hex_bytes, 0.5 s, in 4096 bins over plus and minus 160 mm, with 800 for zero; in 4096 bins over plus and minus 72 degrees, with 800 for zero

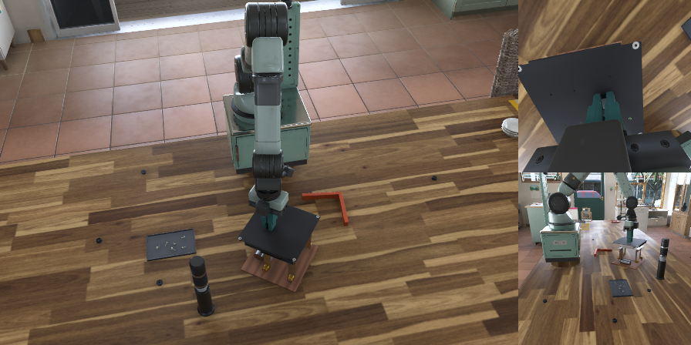R -4 1051 874, 0 100 -1, -89 0 45, 8. Camera 1213, -2 70 71, 100 3 0

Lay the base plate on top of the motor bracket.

7E97EE9067F87F5800FEE
